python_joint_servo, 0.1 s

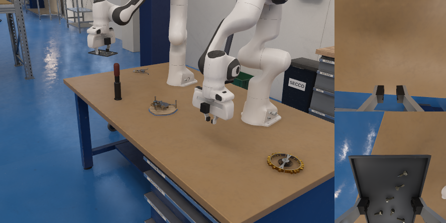R joints -42 0 40 126 -1 54 -116, 591 -380 284, 0 -1 -100, -91 -41 1, 70. L joints -26 0 11 150 0 30 -9, 481 470 151, 0 0 -100, -10 100 0, 20. Camera 1313 1358 713, -52 -76 -40, -83 56 2
right.servo_j([-0.741, 0.007, 0.707, 2.191, -0.023, 0.947, -2.018])
right.gripper.move(0.070)
left.servo_j([-0.451, 0.004, 0.194, 2.616, 0.000, 0.520, -0.156])
left.gripper.move(0.020)

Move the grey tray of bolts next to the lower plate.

right.servo_j([-0.676, 0.040, 0.746, 2.162, -0.047, 0.949, -1.904])
right.gripper.move(0.080)
left.servo_j([-0.451, 0.004, 0.194, 2.617, 0.002, 0.519, -0.158])
